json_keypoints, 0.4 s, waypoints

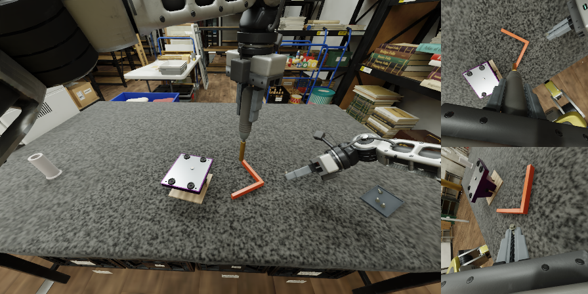R 432 -237 84, 4 80 -59, 63 -48 -61, 4. L 447 -75 303, 0 0 -100, -81 -58 0, 32. Base. Camera 125 -3 465, 77 -2 -64, -3 -100 0
{"right": {"points": [427.4, -333.6, 155.4, 425.1, -231.4, 91.5, 439.8, -242.8, 77.0]}, "left": {"points": [447.2, -75.5, 422.5, 426.4, -90.1, 302.5, 468.3, -60.0, 302.6]}, "base": [0.0, 0.0, 0.000]}

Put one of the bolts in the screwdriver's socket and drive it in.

{"right": {"points": [441.7, -261.8, 143.7, 437.7, -149.0, 101.5, 457.2, -151.9, 97.0]}, "left": {"points": [447.2, -75.9, 419.3, 439.1, -81.6, 299.3, 455.6, -69.8, 299.3]}}
